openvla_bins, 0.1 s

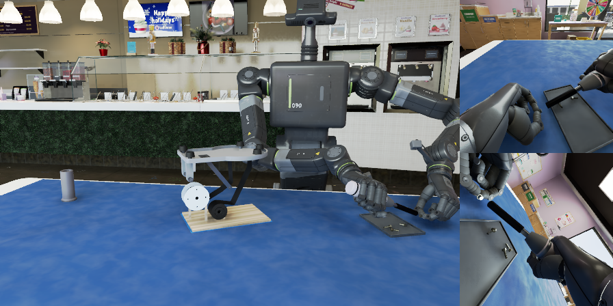R 351 166 902, -15 88 -44, 49 -32 -81, 0, tips 36 65 102, 20 36 72, 5 34 71, -9 29 67, -21 28 66. L 513 178 972, -55 83 5, -19 -19 96, 0, tips 19 -38 106, 20 -52 108, 7 -44 69, -10 -41 61, -22 -40 56. Base. Camera 381, -1 -98 -20

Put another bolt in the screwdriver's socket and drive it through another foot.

128 128 128 128 128 128 0 128 128 128 128 128 128 128 128 128 128 128 128 128 128 128 128 128 128 128 128 128 0 128 128 128 128 128 128 128 128 128 128 127 127 128 128 128 128 128 128
